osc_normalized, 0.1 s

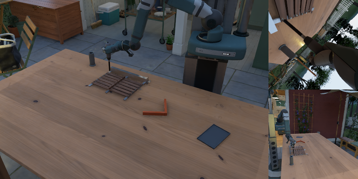R 55 -666 179, -57 -81 -15, 82 -55 -12, 0, tips 35 62 104, 20 36 69, 5 35 71. Base. Camera 1469 41 880, -79 -28 -55, -32 95 -1

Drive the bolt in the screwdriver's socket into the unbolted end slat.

[0.021, 0.010, -0.007, 0.003, -0.005, 0.009, 1.00, 0.000, 0.000, 0.000, 0.000, 0.000, 0.000, 0.000, 0.000, 0.000, 0.000, 0.000, 0.000]
